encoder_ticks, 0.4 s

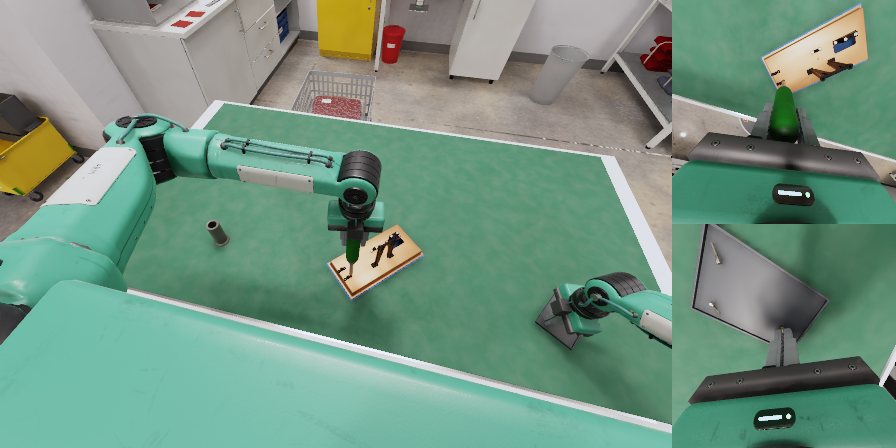R joints 44 69 -82 92 -109 56 112, 466 -493 15, 0 0 -100, -100 -9 0, 2. L joints 74 29 -91 116 72 -88 97, 463 55 226, 3 0 -100, 17 -98 1, 33. Torso joints 753. Base. Camera 126 15 773, 56 14 -82, 23 -97 0
2549,2830,1117,3089,802,2688,3326,2,2891,2376,1010,3364,2868,1049,3155,33,753,0,0,2048

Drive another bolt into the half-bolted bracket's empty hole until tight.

2549,2830,1116,3089,803,2687,3326,0,2891,2377,1010,3365,2867,1049,3155,23,753,0,0,2048
